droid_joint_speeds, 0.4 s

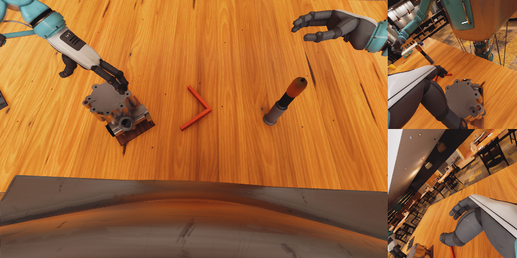R joints 50 63 -52 85 145 -46 13, 530 -247 281, -15 98 -15, 96 11 -24, 48, tips 15 16 124, 21 78 125, 4 79 125. L joints 64 56 -58 93 106 -92 -63, 413 280 190, -17 13 -98, 19 98 10, 96, tips 15 34 109, 21 -127 109, 4 -128 111. Torso joints 322. Base. Head 3 66. Camera 122 1 594, 40 2 -92, 4 -100 0

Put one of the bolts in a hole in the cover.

[0.00, 0.00, 0.00, 0.00, 0.00, 0.00, 0.00, 0.50, 0.000, 0.000, 0.000, 0.000, 0.000, 0.000, 0.000, 0.000, 0.000, 0.00, 0.00, 0.00, 0.00, 0.00, 0.00, 0.00, 0.00, 0.000, 0.000, 0.000, 0.000, 0.000, 0.000, 0.000, 0.000, 0.000, 0.000, 0.000, 0.131, 0.000, 0.00, 0.00]
